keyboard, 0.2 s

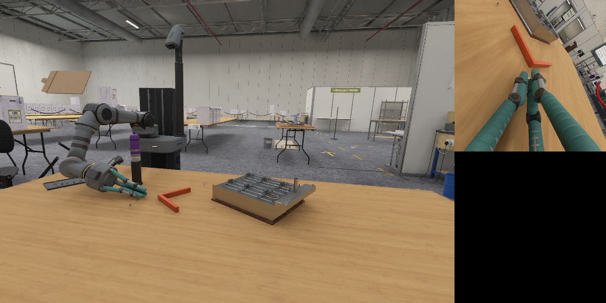R -303 304 744, 94 26 -19, 26 -96 -5, 10. Base. Camera 1086, 0 19 98, 100 -2 0

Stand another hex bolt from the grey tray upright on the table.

> f2 x1
